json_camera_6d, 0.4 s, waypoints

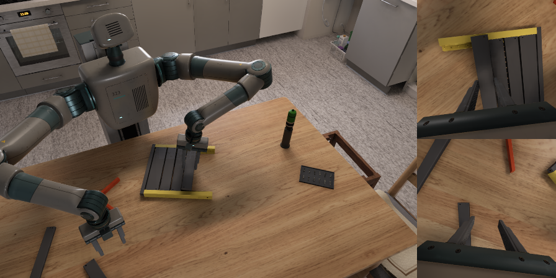R -339 373 1076, -1 70 71, 83 -39 40, 69. L -84 120 1382, -12 73 67, -99 -13 -4, 43. Base. Camera 1114, -2 -70 -71
{"right": {"position": [-0.339, 0.373, 1.076], "rotation": [-0.558, -0.596, 0.577, 0.830, -0.394, 0.396], "gripper": 0.069}, "left": {"position": [-0.084, 0.120, 1.382], "rotation": [-0.057, 0.672, -0.739, -0.991, -0.130, -0.042], "gripper": 0.043}, "base": [0.000, 0.000, 0.000]}

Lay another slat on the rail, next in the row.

{"right": {"position": [-0.381, 0.440, 1.023], "rotation": [-0.669, -0.524, 0.527, 0.743, -0.484, 0.462], "gripper": 0.069}, "left": {"position": [-0.084, 0.119, 1.382], "rotation": [-0.057, 0.672, -0.738, -0.991, -0.130, -0.041], "gripper": 0.033}, "base": [0.000, 0.000, 0.000]}
